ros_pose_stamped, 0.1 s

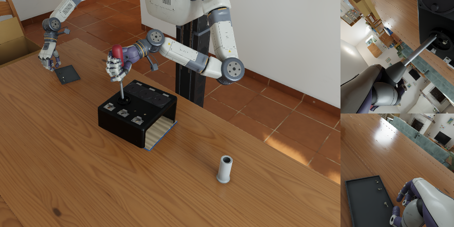R 537 -375 786, -3 18 -98, 92 39 4, 3, tips 18 34 106, 18 60 108, 6 43 74, -10 40 66, -21 39 59. L 594 205 1037, 87 50 -6, -48 85 21, 0, tips 36 -60 105, 20 -34 73, 5 -35 74, -9 -28 70, -21 -27 69. Base. Camera 1078 919 1611, -55 -50 -66, -67 74 0
right_pose: {position: {x: 0.5375, y: -0.3752, z: 0.7859}, orientation: {x: -0.550, y: -0.830, z: -0.066, w: 0.061}}
right_gripper: {position: 0.0030}
right_thumb: {thumb_x: 0.0175, thumb_y: 0.0336, thumb_z: 0.1060}
right_index: {index_x: 0.0181, index_y: 0.0602, index_z: 0.1077}
right_middle: {middle_x: 0.0061, middle_y: 0.0431, middle_z: 0.0742}
right_ring: {ring_x: -0.0097, ring_y: 0.0405, ring_z: 0.0658}
right_little: {little_x: -0.0211, little_y: 0.0392, little_z: 0.0594}
left_pose: {position: {x: 0.5939, y: 0.2050, z: 1.0368}, orientation: {x: -0.114, y: 0.720, z: 0.244, w: 0.640}}
left_gripper: {position: 0.0000}
left_thumb: {thumb_x: 0.0359, thumb_y: -0.0601, thumb_z: 0.1045}
left_index: {index_x: 0.0197, index_y: -0.0342, index_z: 0.0730}
left_middle: {middle_x: 0.0053, middle_y: -0.0346, middle_z: 0.0735}
left_ring: {ring_x: -0.0088, ring_y: -0.0282, ring_z: 0.0701}
left_little: {little_x: -0.0205, little_y: -0.0272, little_z: 0.0692}
base: {forward: 0.0000, left: 0.0000, turn_left: 0.000}

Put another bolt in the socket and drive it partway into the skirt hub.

right_pose: {position: {x: 0.5374, y: -0.3751, z: 0.7861}, orientation: {x: -0.550, y: -0.831, z: -0.065, w: 0.061}}
right_gripper: {position: 0.0033}
right_thumb: {thumb_x: 0.0175, thumb_y: 0.0335, thumb_z: 0.1061}
right_index: {index_x: 0.0184, index_y: 0.0602, index_z: 0.1078}
right_middle: {middle_x: 0.0062, middle_y: 0.0432, middle_z: 0.0739}
right_ring: {ring_x: -0.0098, ring_y: 0.0406, ring_z: 0.0652}
right_little: {little_x: -0.0209, little_y: 0.0392, little_z: 0.0595}
left_pose: {position: {x: 0.5926, y: 0.2071, z: 1.0378}, orientation: {x: -0.115, y: 0.720, z: 0.244, w: 0.640}}
left_thumb: {thumb_x: 0.0340, thumb_y: -0.0715, thumb_z: 0.0975}
left_index: {index_x: 0.0213, index_y: -0.0432, index_z: 0.0570}
left_middle: {middle_x: 0.0062, middle_y: -0.0427, middle_z: 0.0506}
left_ring: {ring_x: -0.0104, ring_y: -0.0413, ring_z: 0.0481}
left_little: {little_x: -0.0227, little_y: -0.0411, little_z: 0.0477}
base: {forward: 0.0000, left: 0.0002, turn_left: 0.000}
